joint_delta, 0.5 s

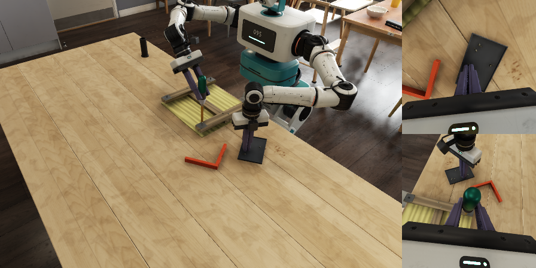R joints 105 12 -99 64 -46 65 130, 531 97 186, -7 62 -78, 99 11 0, 32. L joints 81 57 -81 100 -94 92 -74, 469 303 18, 0 -1 -100, -90 44 0, 2. Torso joints 230. Base. Camera 1138 889 839, -46 -61 -65, -80 60 -1

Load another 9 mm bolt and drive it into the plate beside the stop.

R494504497508497492498468 L452573581508672395506498 B500500500
